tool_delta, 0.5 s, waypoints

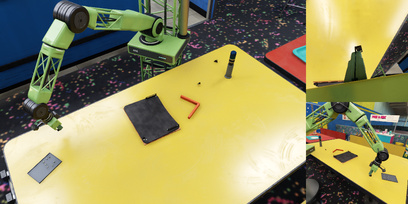R -542 1161 885, 19 96 21, -74 0 67, 0. Base. Camera 1971, -2 73 68, 100 3 0

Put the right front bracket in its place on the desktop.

R315426514508503519501 B500500500
